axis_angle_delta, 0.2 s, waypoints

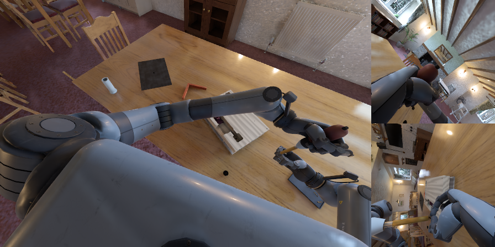R 363 -278 142, -8 96 28, 80 23 -56, 0, tips 17 40 107, 24 51 109, 6 44 68, -13 42 60. L 306 -307 325, -91 -42 1, -42 91 0, 0, tips 38 -59 105, 24 -37 70, 6 -36 70, -12 -32 64. Base. Head 21 62. Camera 110 23 647, 44 17 -88, 36 -93 0

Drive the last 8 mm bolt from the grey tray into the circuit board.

right position: 0.0 0.1 0.4; rotation: 0.40 0.59 0.70 0.1; gripper: 0.0; thumb: 0.1 0.2 -0.1; index: -0.1 -0.4 -0.3; middle: 0.0 0.0 0.0; ring: 0.0 -0.1 0.0
left position: 0.0 0.0 0.0; rotation: 0.40 -0.92 0.01 0.4; thumb: -0.1 -0.4 -0.2; index: -0.1 -0.8 -1.3; middle: 0.2 -0.8 -1.2; ring: 0.1 -1.0 -0.9
base: 0.0 0.0 0.0
